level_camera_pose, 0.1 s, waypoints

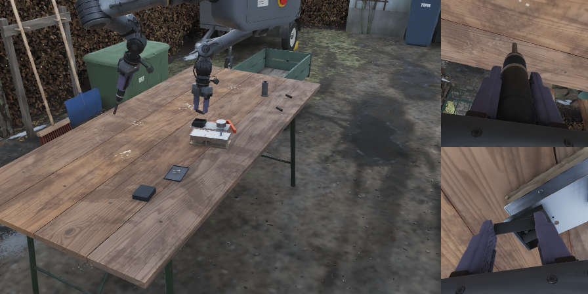R -95 816 1873, -9 99 -6, 80 3 -60, 48. L -418 622 1680, -40 90 16, -37 0 -93, 33. Base. Camera 975, 0 48 88, 100 0 0
R476704718491599494580503440048 L396655670460590516463500407033 B500500500

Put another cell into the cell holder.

R476704715495600496588503452038 L396655670461591516462500407000 B501500500
